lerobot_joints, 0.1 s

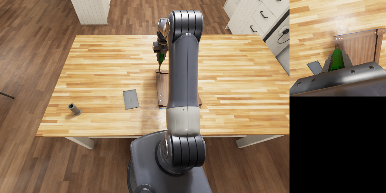R joints 11 59 56 0 65 -7, 641 -111 948, 0 0 -100, -7 -100 0, 30. Torso joints 571. Base. Camera 8 138 1580, 50 -11 -86, -22 -98 0
{"j1.pos": 10.8, "j2.pos": 59.0, "j3.pos": 55.6, "j4.pos": -0.4, "j5.pos": 65.3, "j6.pos": -7.0, "grip.pos": 27, "t1.pos": 570.6, "forward.pos": 0.0, "left.pos": 0.0, "turn_left.pos": 0.0}

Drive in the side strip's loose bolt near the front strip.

{"j1.pos": 10.9, "j2.pos": 55.2, "j3.pos": 63.5, "j4.pos": -0.4, "j5.pos": 61.3, "j6.pos": -7.1, "grip.pos": 0, "t1.pos": 570.6, "forward.pos": 0.0, "left.pos": 0.1, "turn_left.pos": 0.0}
